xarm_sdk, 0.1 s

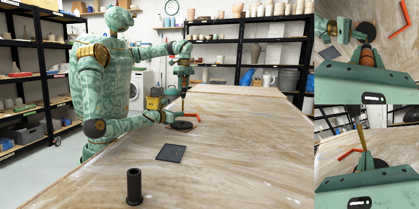R 470 0 80, 73 68 -4, 68 -73 0, 2. L 476 8 222, 0 0 -100, 71 71 0, 32. Base. Camera 535 -1092 385, -18 96 -23, 98 18 0
right.set_servo_cartesian([470.2, -0.2, 80.2, -179.2, -87.5, 42.0])
right.set_gripper_position(15)
left.set_servo_cartesian([476.1, 7.9, 221.7, -179.9, 0.1, 135.0])
left.set_gripper_position(244)
base.move(0.0, 0.0, 0.0)

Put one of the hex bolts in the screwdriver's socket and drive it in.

right.set_servo_cartesian([470.1, -0.3, 80.1, -178.1, -87.5, 40.8])
right.set_gripper_position(1)
left.set_servo_cartesian([475.8, 7.6, 217.9, -179.8, 0.1, 135.0])
left.set_gripper_position(169)
